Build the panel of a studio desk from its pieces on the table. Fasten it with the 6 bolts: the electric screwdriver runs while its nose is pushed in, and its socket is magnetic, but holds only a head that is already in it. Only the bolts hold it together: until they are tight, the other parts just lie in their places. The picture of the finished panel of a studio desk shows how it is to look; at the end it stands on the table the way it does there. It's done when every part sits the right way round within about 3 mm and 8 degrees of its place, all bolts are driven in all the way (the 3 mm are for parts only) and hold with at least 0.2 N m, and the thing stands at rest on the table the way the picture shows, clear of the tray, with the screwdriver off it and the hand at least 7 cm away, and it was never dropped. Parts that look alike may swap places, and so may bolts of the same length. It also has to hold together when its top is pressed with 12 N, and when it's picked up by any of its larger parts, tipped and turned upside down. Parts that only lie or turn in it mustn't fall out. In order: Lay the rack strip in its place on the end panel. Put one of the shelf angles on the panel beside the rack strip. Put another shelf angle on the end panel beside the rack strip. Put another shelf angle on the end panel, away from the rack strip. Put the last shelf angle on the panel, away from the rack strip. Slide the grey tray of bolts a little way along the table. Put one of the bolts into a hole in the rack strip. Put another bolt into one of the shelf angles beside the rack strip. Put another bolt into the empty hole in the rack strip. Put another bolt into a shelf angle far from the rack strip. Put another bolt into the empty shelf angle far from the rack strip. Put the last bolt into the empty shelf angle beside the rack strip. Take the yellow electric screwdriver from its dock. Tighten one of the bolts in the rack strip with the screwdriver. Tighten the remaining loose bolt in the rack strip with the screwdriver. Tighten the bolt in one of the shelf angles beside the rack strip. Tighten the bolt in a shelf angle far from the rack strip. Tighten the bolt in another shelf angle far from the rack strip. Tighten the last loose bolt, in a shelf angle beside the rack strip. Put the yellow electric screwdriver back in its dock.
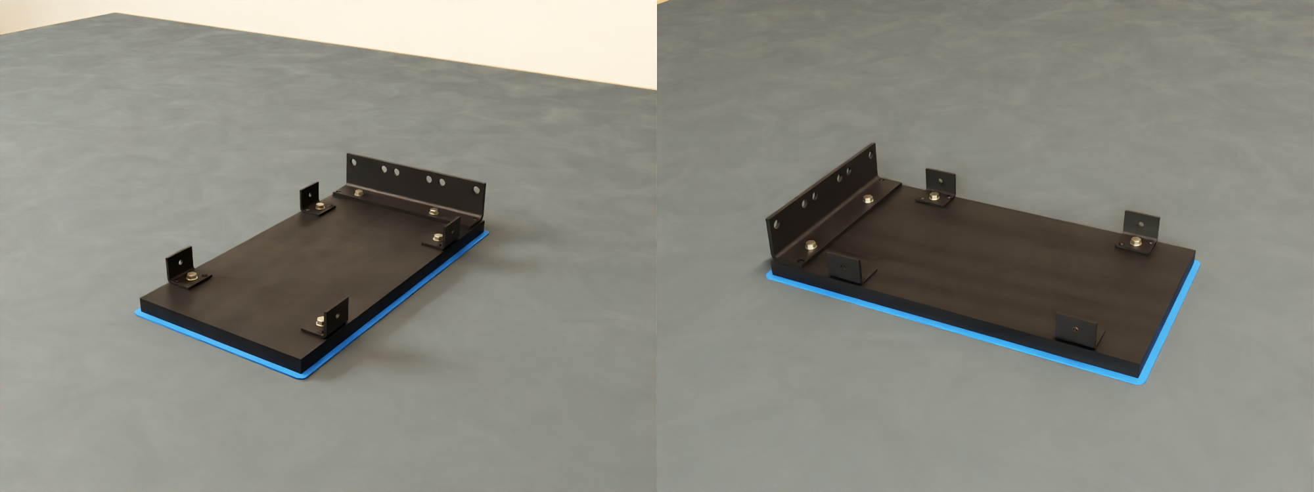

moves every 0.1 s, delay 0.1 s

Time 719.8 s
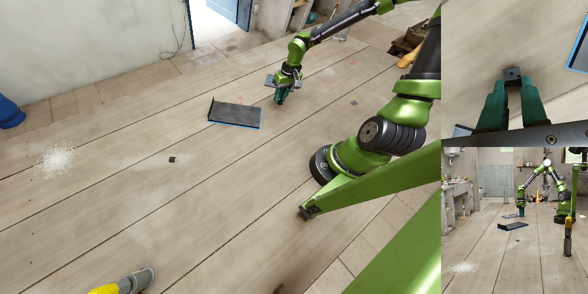C559 R556626389501600496404500472020e602518354

R470481494501471500500
R471485491501471500500e493501503
R472489489500471500500
R474493487500471500500
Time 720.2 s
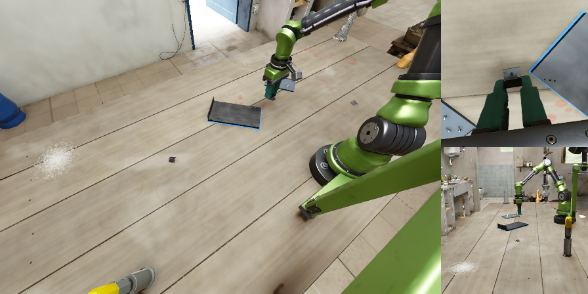C559 R544618385502600498425500433020e599517353

R475495486500471501500
R476497486500471501500
R478498486500471501500
R478499486500471500500
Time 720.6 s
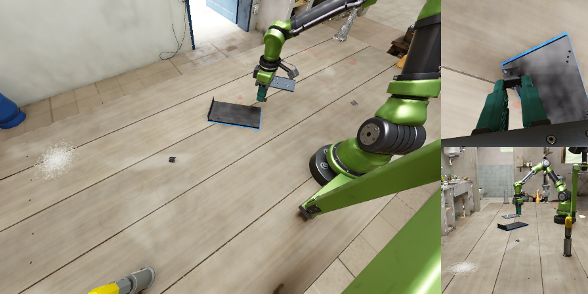C559 R533616379502600499462500408020e595519355

R477499486500471500500e490507509
R476499486500471501500
R476499487500471501500
R475499488500471500500
